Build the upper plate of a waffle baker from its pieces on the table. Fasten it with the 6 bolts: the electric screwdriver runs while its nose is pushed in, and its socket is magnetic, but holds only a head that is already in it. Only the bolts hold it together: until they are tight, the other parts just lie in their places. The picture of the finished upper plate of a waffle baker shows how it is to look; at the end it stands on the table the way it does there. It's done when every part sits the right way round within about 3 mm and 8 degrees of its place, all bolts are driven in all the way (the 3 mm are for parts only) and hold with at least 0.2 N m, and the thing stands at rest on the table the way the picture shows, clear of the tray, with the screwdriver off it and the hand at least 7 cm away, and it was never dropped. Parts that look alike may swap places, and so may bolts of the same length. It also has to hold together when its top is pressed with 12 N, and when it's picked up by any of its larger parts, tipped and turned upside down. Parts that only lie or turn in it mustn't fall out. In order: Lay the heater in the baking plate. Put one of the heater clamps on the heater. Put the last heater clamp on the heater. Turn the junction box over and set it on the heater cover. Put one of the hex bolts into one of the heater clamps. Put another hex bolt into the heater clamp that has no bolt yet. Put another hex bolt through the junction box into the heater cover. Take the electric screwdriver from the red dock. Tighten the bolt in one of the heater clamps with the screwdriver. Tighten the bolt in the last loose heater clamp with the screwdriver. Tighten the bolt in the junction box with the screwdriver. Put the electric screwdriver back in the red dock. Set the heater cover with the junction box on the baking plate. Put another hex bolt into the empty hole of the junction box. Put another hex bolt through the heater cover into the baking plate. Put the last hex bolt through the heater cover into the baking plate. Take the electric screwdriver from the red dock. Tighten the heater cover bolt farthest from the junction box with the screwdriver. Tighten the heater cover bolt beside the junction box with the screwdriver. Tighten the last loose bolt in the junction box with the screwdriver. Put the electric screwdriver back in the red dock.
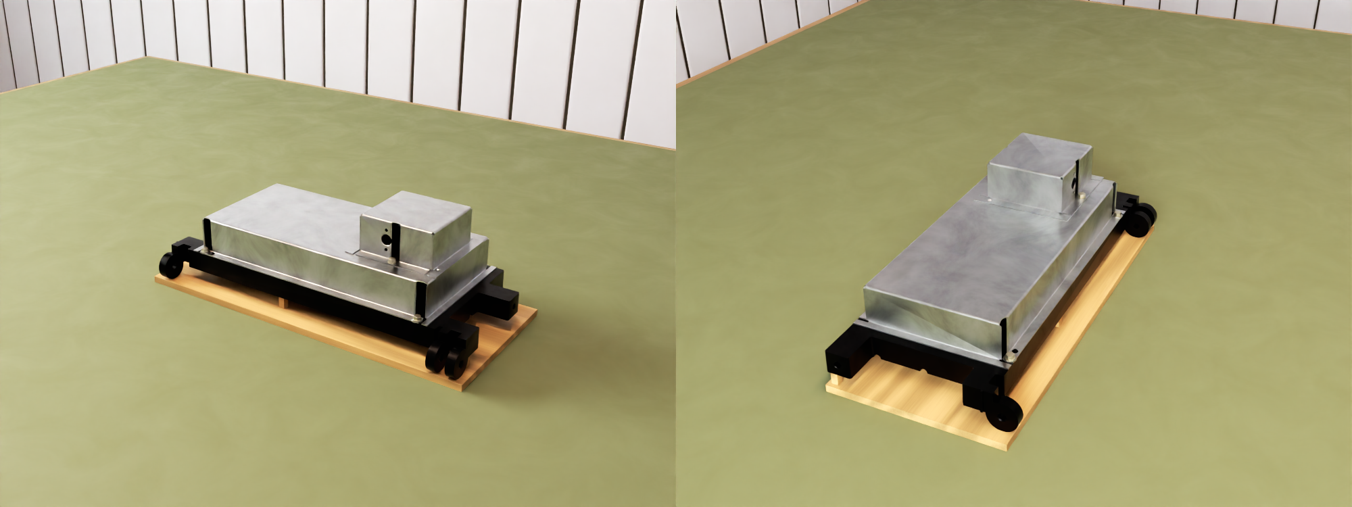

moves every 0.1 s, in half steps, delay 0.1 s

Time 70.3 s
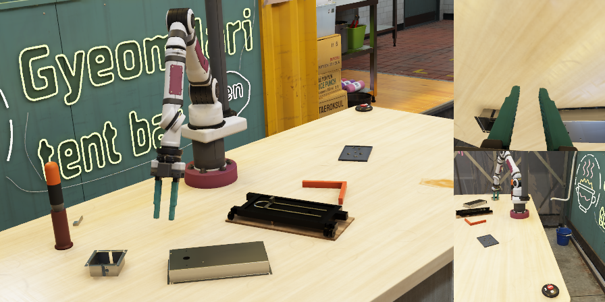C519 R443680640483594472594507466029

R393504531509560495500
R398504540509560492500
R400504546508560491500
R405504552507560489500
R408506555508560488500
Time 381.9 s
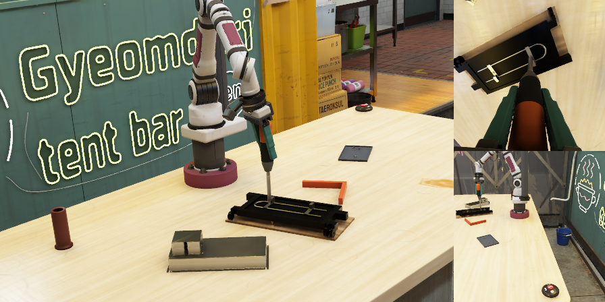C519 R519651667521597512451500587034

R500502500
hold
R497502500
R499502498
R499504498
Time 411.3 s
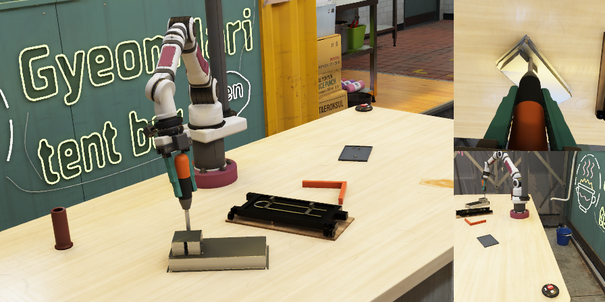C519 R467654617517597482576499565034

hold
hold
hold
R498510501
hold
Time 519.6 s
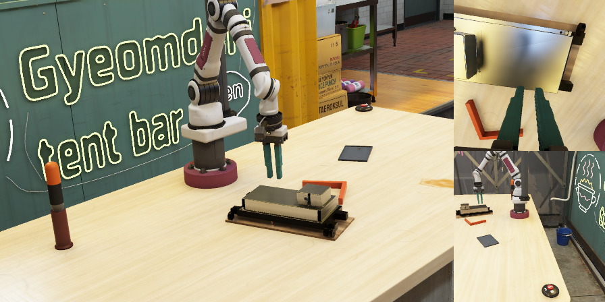C519 R527668677504600507411501545016

R584500573
R584500576502496499500
R582500575500494500500
R579504577499494498500
R576508580500496497500
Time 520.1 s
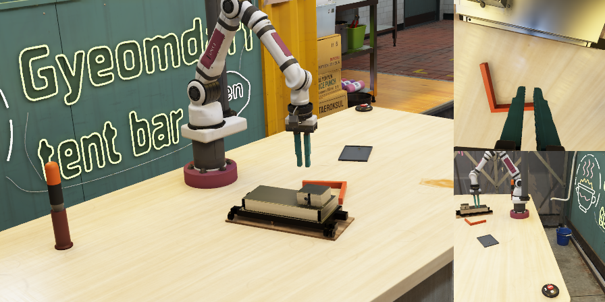C519 R548668696503600505409501541012

R574508584502496499500
R572506588502494499500
R569506593502494499500
R565508594500496497500
R560508595499496498500
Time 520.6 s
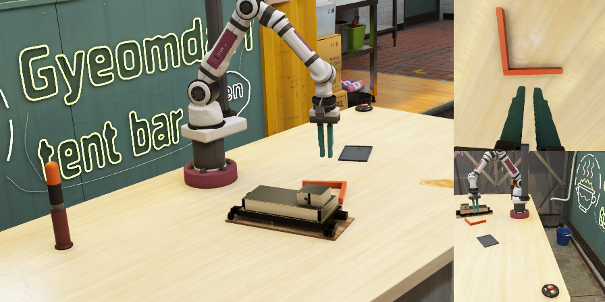C519 R566670718502600504407501537012

R558508595500494500500
R553512596502494499500
R549516597502496499500
R546516600502496499500
R546514600500494500500
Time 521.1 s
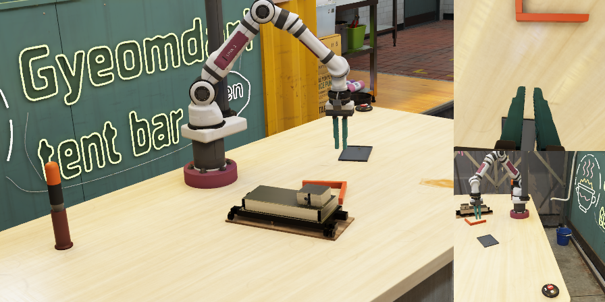C519 R580673743501600502406501533012

R546516600500494500500
R544518601502496499500
R544518601502496499500
R546518600500494500500
R546518600500494500500
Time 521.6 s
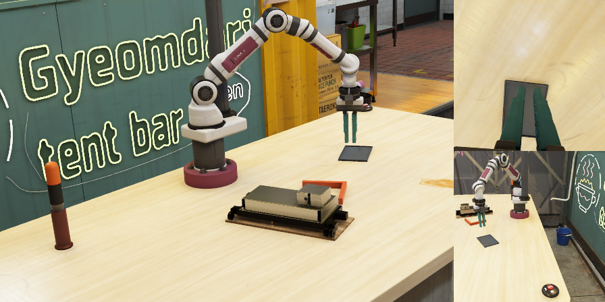C519 R592677768500600500404500528012

R543520599502494499500
R540524596502496499500
R536530587502496499500
R524538558
R513542531
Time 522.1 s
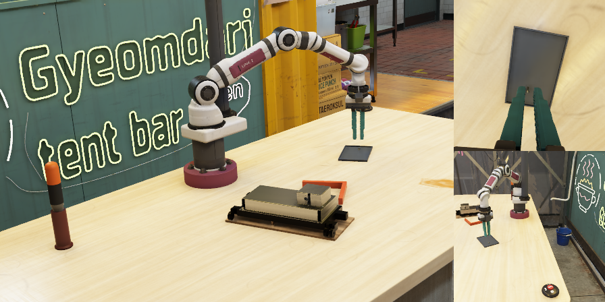C519 R601684790499600499403500525012

R505536512
R501524504
R500514500
R500508500
hold
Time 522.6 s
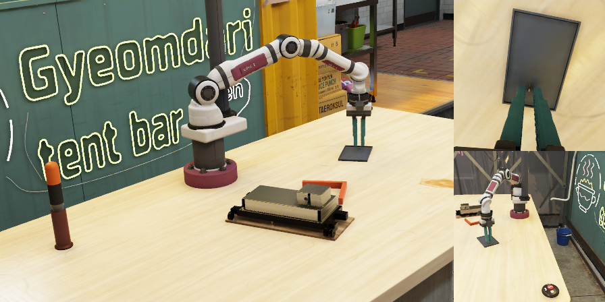C519 R602689791500600500403500525012

R500502500
hold
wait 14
R500502500500504500500
R500506500500510500500
R500508500500512500500
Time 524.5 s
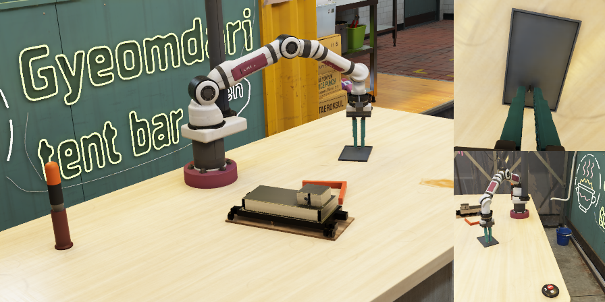C519 R602690791500600500404500528012

R500508500500510500500
R500506500
R500506500500502500500
R500506500
R500506500
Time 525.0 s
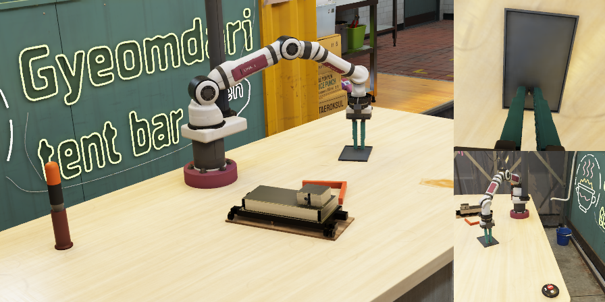C519 R602692791500600500405500532012

hold
hold
R500500500500500500496
hold
hold
R500500500500500500497
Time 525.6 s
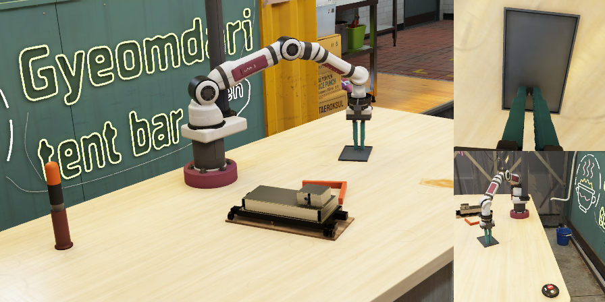C519 R602692791500600500405500532007

hold
hold
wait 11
R500500500500496500500
R500498500500484500500
R500494500500466500500
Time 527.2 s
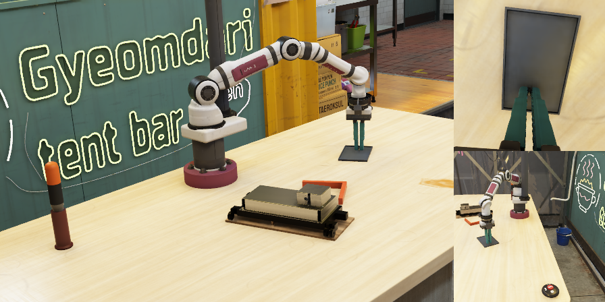C519 R602692791500600500404500528006

R500494500500442500500
R500494500500422500500
R500496500500412500500
R500496500499410498500
R500498500499418498500
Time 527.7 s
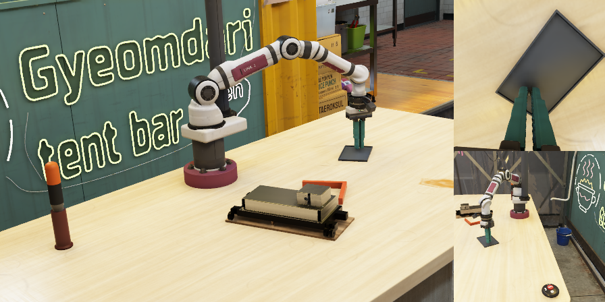C519 R602691791500600500408500462006

R503500500500432500500
R503502500500452500500
R502502499500468500500
R500504500500480500500
R500504500500490500500
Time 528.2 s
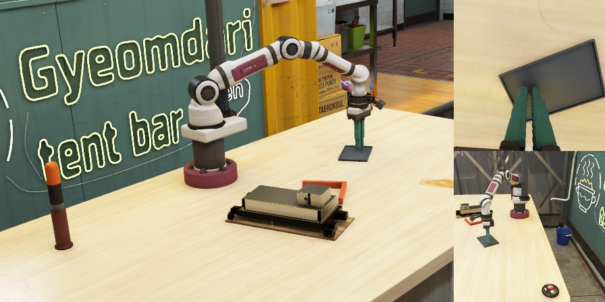C519 R602691791500600500431500428006

R500506500500496500500
R500506500
hold
R500500500500500500507
hold
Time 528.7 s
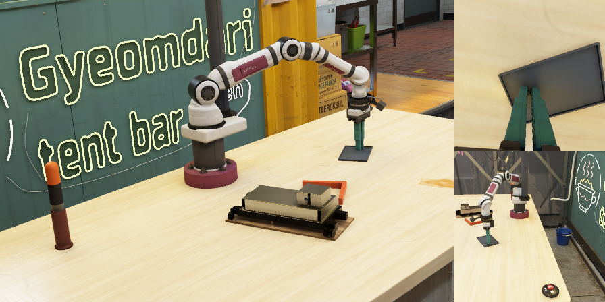C519 R602692791500600500432500426006

hold
hold
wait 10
R502494499495500494500
R503486497486500486500
R506482495474500472500
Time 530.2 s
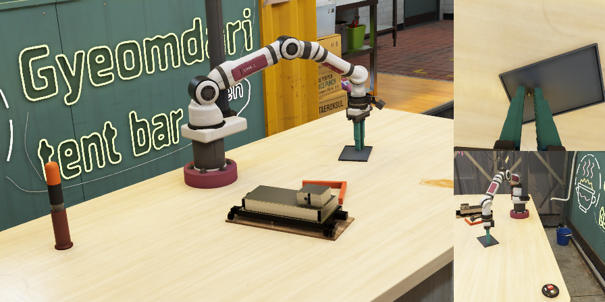C519 R602691791505600496432500426013

R508480494463500458500
R506480495456500450500
R503482497456500450500
R500486500456500453500
R500488500455500452503
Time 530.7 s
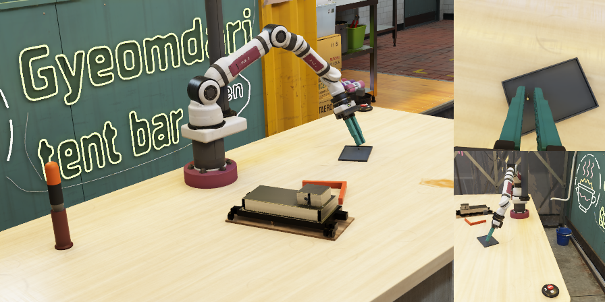C519 R603687789542583462433500426013

R500490503455500449500
R498490504454500447497
R498492504459500453500
R497496505468500461500
R497506505480500475500
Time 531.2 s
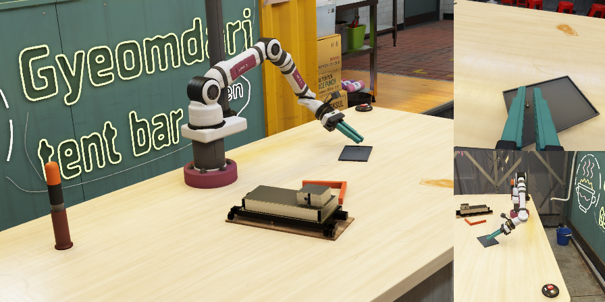C519 R603685790567542439433501426011

R495516504
R497520500
R499518498499500498500
R500512500
R501508502
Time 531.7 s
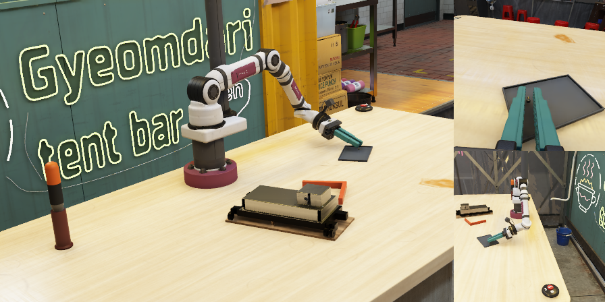C519 R603689790569536437433501426011

R498506501
R498504501
hold
hold
R500500500
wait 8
R500502500
R500504500500502500500
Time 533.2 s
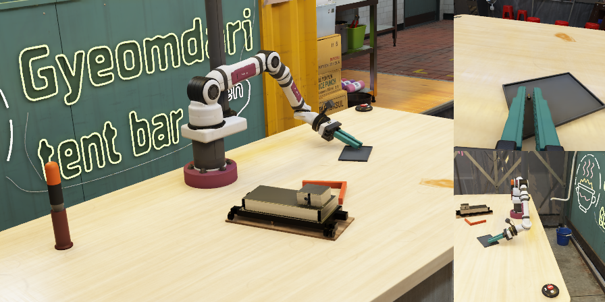C519 R602690791570536438433501426011

R500504500
R499504498
R499504498
R500504500
hold
